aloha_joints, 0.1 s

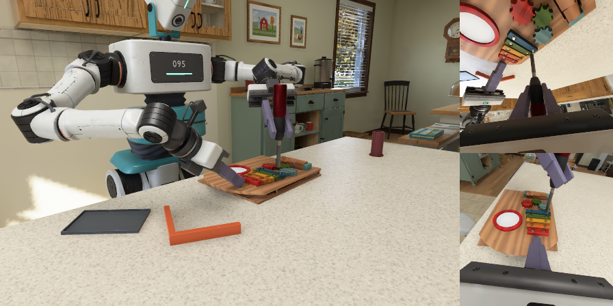R joints 59 42 -62 82 -69 66 -65, 526 -87 40, 2 77 -64, 100 -2 0, 0. L joints 83 41 -85 115 -133 52 -129, 566 25 154, 65 -48 -59, 59 81 0, 29. Torso joints 256. Base. Camera 1026 -543 283, -73 63 -25, 66 75 -2
[1.452, 0.721, -1.483, 2.016, -2.323, 0.909, -2.257, 0.23, 1.023, 0.733, -1.079, 1.423, -1.208, 1.147, -1.133, 0.00, 0.256, 0.000, 0.000, 0.000]

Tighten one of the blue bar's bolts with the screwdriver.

[1.453, 0.722, -1.483, 2.004, -2.318, 0.901, -2.268, 0.00, 1.022, 0.731, -1.083, 1.422, -1.213, 1.147, -1.132, 0.01, 0.256, 0.000, 0.000, 0.000]
